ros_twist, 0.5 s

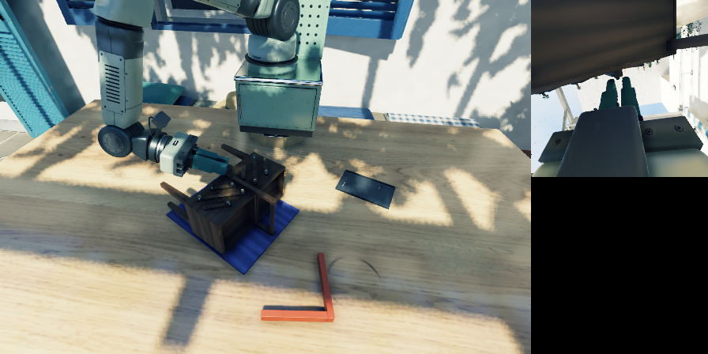R 390 -93 145, -1 97 -25, -100 0 0, 10. Camera 816 61 502, -74 -9 -66, -14 99 1

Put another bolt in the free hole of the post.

twist: {linear: {x: 0.000, y: 0.000, z: 0.015}, angular: {x: 0.00, y: 0.00, z: 0.00}}
gripper: {position: 0.010}
